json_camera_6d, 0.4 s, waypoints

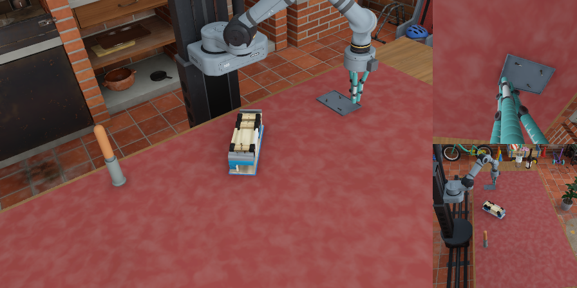R 513 -168 1475, 13 77 63, -99 10 9, 5. Base. Camera 906, -13 -77 -63
{"arm": {"position": [0.513, -0.168, 1.475], "rotation": [-0.005, 0.632, -0.775, -0.992, 0.098, 0.086], "gripper": 0.005}, "base": [0.000, 0.000, 0.000]}

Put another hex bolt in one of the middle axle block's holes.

{"arm": {"position": [0.468, -0.206, 1.427], "rotation": [0.054, 0.631, -0.774, -0.990, 0.132, 0.039], "gripper": 0.000}, "base": [0.000, 0.000, 0.000]}
